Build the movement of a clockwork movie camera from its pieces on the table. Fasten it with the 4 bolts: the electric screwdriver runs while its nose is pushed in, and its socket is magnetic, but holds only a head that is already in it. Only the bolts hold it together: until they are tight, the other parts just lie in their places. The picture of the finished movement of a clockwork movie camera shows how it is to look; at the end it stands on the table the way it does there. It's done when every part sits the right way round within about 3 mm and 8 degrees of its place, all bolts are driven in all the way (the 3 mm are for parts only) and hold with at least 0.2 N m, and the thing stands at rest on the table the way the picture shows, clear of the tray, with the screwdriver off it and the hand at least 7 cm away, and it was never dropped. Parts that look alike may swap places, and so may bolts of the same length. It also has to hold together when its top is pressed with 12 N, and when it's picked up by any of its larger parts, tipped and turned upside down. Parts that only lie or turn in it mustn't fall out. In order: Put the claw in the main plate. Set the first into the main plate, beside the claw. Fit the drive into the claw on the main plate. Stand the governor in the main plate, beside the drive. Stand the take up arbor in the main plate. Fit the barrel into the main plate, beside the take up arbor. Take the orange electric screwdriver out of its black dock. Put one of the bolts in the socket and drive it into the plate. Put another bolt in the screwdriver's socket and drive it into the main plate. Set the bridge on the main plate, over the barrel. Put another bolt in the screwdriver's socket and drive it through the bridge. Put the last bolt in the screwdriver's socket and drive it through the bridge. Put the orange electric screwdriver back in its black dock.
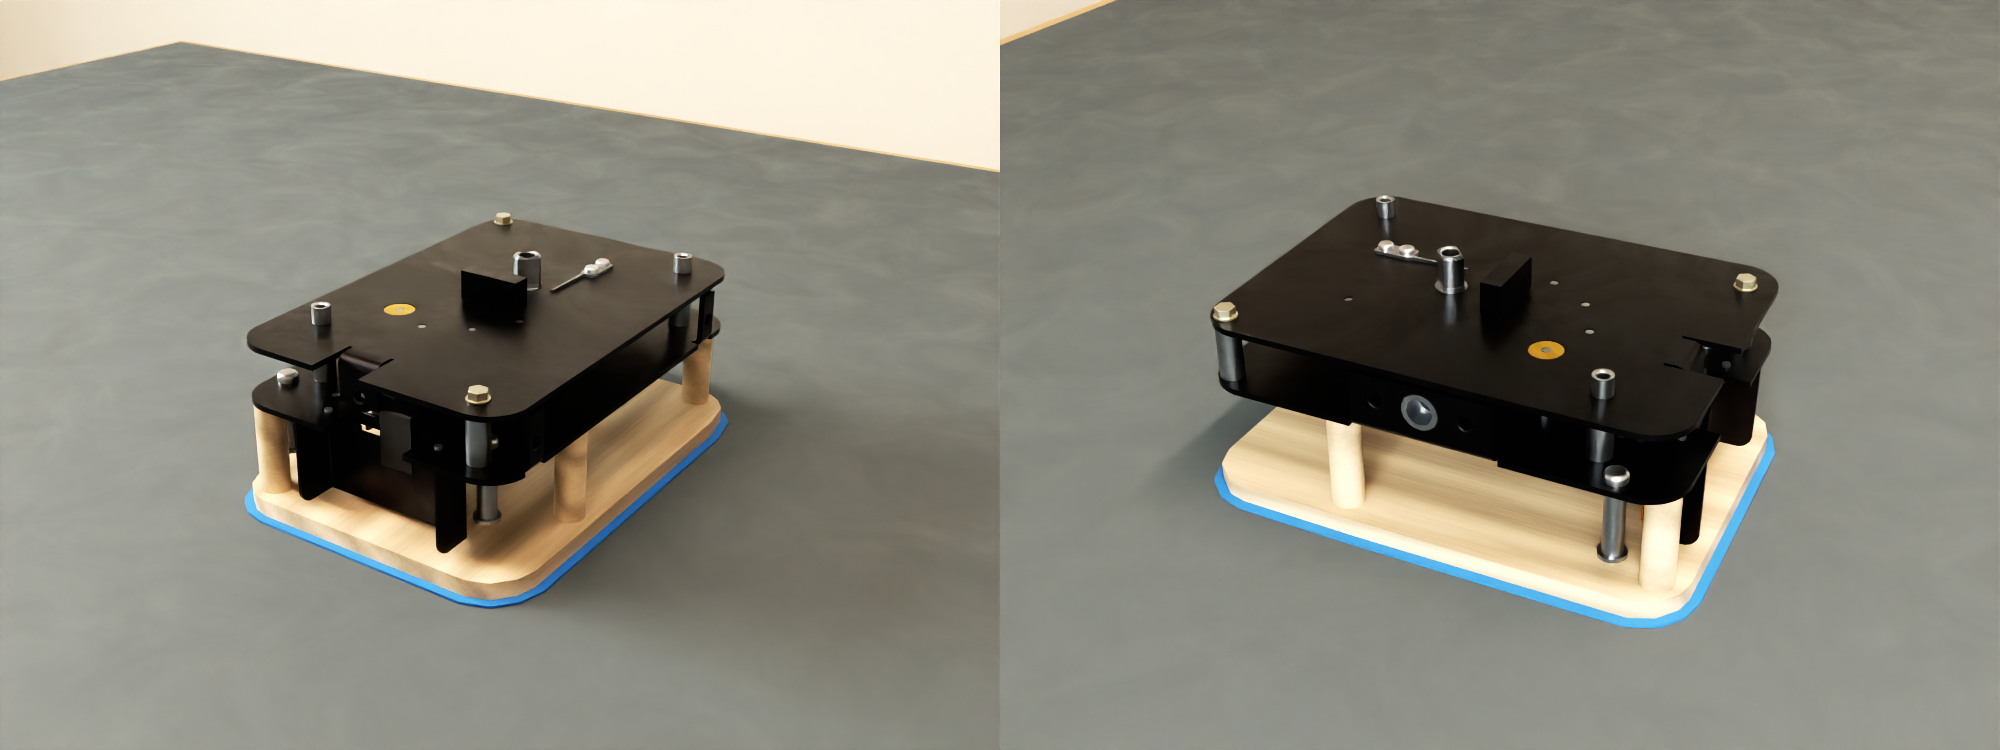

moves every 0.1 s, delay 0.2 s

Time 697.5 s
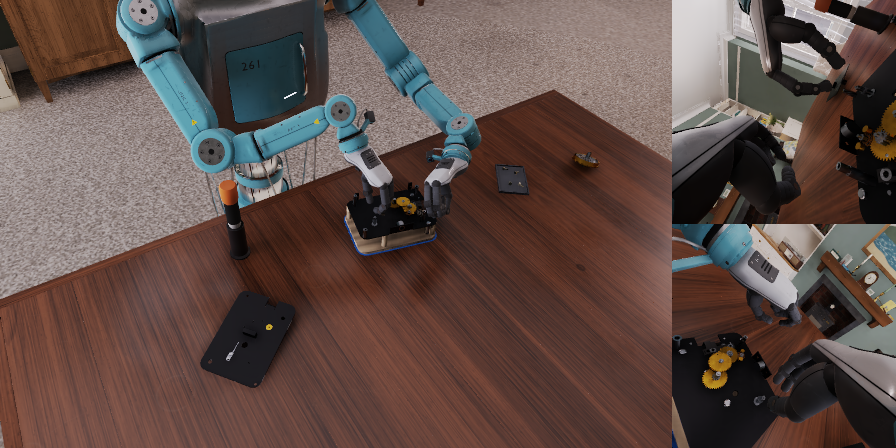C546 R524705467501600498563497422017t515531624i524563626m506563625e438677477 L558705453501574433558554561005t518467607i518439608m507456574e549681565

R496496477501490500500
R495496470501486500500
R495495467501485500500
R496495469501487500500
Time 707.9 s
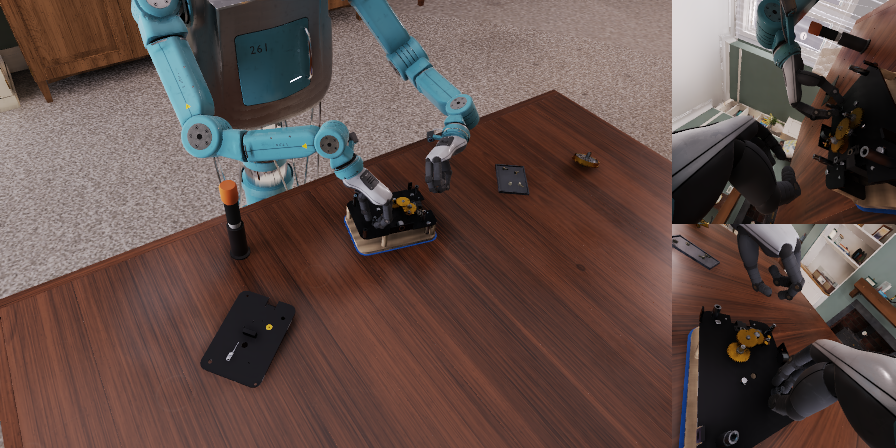C546 R524718467501600500584499446010t515534624i524558626m506559626e431676489 L561705473501574433557554561005t518467607i518439608m507456574e551681585

Rt500506500i500494500m500494500
Rt500501499i499498499m500499499
Rt500505498i499497498m500498498
Ri498497498
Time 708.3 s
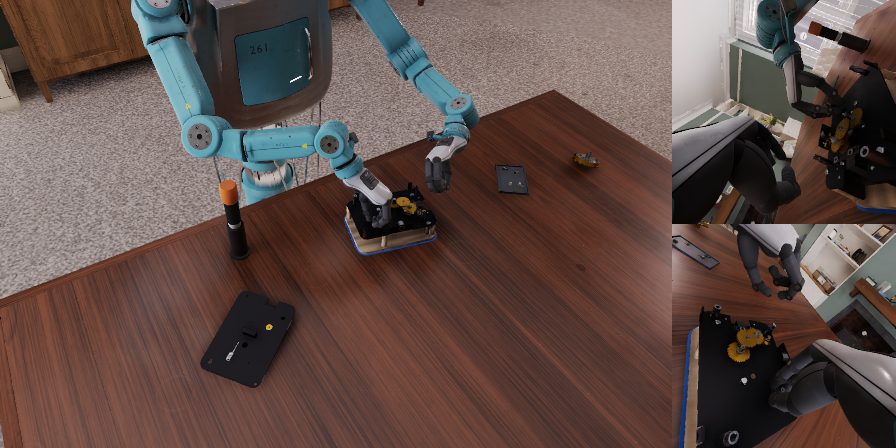C546 R524718467501600500584499446003t515536625i525554627m506555626e431676489 L561705473501574433557554561005t518467607i518439608m507456574e551681585

Rt501506498i500500499
Ri500501499
Ri500501499
Ri500501499
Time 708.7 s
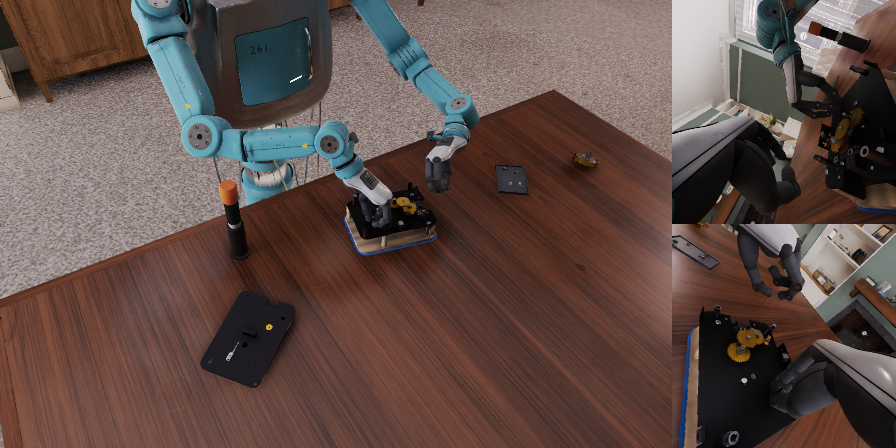C546 R524718467501600500584499446002t514536624i524551626m506555625e431676489 L561705473501574433557554561005t518467607i518439608m507456574e551681585

Ri500501499
Ri500501499
Ri500501499
Ri500501499
R500500500500501500500i500501499
R500499500500502500500i500501499
R500499500500504500500i500501499
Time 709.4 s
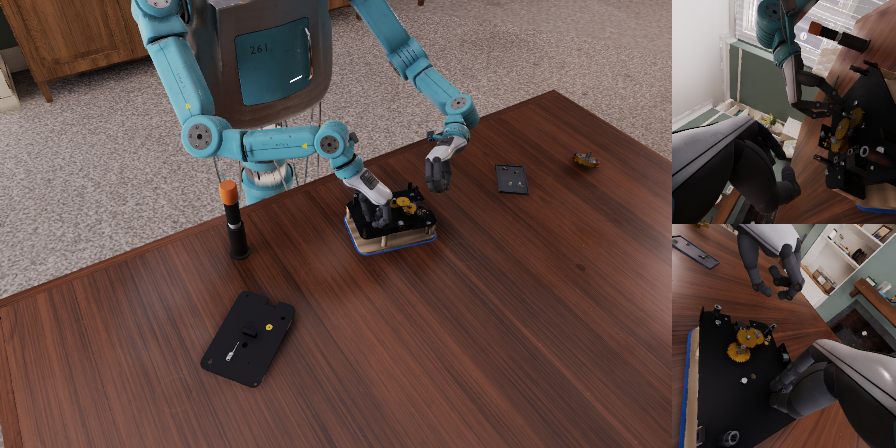C546 R524718467501600500584499445002t514536624i523551626m506555625e431676489 L561705473501574433557554562005t518467607i518439608m507456574e551681585

R500499500500507500500i500501499
R500500501500509500500i500501499
R500500501500510500500i500501499
R500500500500508500500i500501499
